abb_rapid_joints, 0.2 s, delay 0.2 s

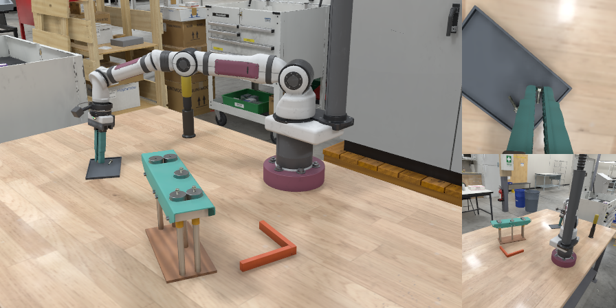R joints 59 79 29 -14 80 93, 332 -491 16, 15 1 -99, 3 -100 -1, 8. Camera 1021 874 600, -62 -69 -36, -74 67 -2
MoveAbsJ [59.3,79.3,29.0,-14.3,80.1,93.1], vmax, fine, tool0;
g_MoveTo 8.3;

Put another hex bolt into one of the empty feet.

MoveAbsJ [59.2,76.7,31.4,-13.9,80.9,92.3], vmax, fine, tool0;
g_MoveTo 0.3;
